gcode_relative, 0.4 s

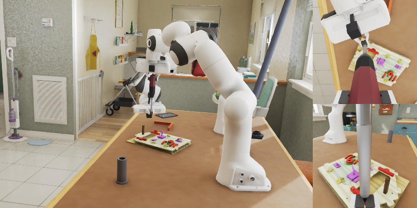R 521 -185 130, -34 94 -9, 94 34 0, 2. L 517 -176 342, 0 0 -100, -100 0 0, 34. Camera 208 1623 590, 15 -96 -22, -99 -16 4

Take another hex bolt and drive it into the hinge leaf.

T1 G91 G1 X0.0 Y0.2 Z-0.5 A0.0 B0.0 C0.0 S12.7
T2 G91 G1 X0.1 Y-0.2 Z1.4 A0.0 B0.0 C0.0 S0.0
